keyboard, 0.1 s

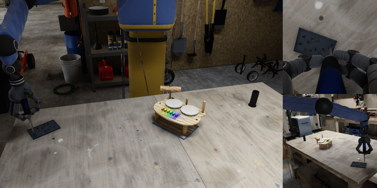R -562 666 941, 5 100 -3, -55 1 -84, 15, tips 0 -22 158, 15 15 159, -15 17 160. Base. Camera 793, 0 50 87, 100 0 0

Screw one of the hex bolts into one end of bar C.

> d1 f2 s1 x15
